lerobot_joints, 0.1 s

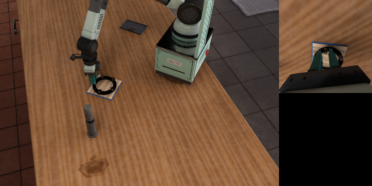R joints -17 64 38 100 -59 39 -115, 352 309 812, -2 0 -100, 39 -92 -1, 24. Camera -339 1163 1928, 30 -59 -75, -89 -45 0
{"j1.pos": -16.7, "j2.pos": 63.8, "j3.pos": 37.6, "j4.pos": 99.9, "j5.pos": -58.7, "j6.pos": 38.7, "j7.pos": -115.2, "grip.pos": 25}

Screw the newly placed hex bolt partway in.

{"j1.pos": -14.3, "j2.pos": 65.9, "j3.pos": 41.6, "j4.pos": 99.6, "j5.pos": -63.0, "j6.pos": 42.1, "j7.pos": -136.7, "grip.pos": 25}
